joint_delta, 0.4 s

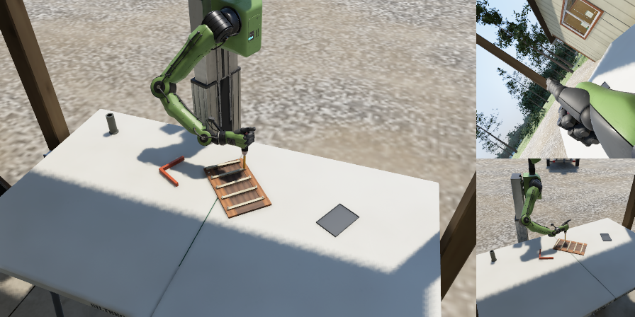R joints -34 41 98 42 123, 357 -248 202, 38 92 10, 92 -39 7, 0, tips 66 95 80, 23 34 63, 5 31 58, -11 30 58. Torso joints 762. Base. Camera 1180 -1316 1197, -50 57 -65, 76 65 -1

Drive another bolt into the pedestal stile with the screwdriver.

R503495490509506500t499501500i499504497m500505498r500502495 B500500500
